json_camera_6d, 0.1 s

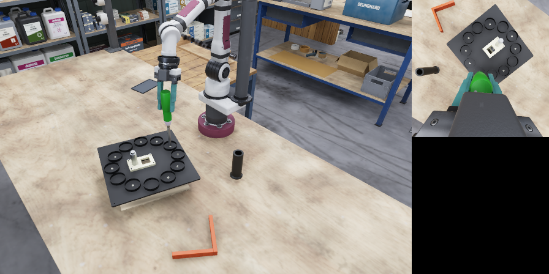R -138 -103 1025, -10 92 37, -94 -20 26, 34. Camera 810, 1 -79 -61
{"arm": {"position": [-0.138, -0.103, 1.025], "rotation": [-0.318, 0.326, -0.891, -0.943, -0.203, 0.262], "gripper": 0.034}}

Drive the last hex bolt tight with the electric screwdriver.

{"arm": {"position": [-0.138, -0.106, 1.023], "rotation": [-0.317, 0.325, -0.891, -0.943, -0.203, 0.262], "gripper": 0.024}}
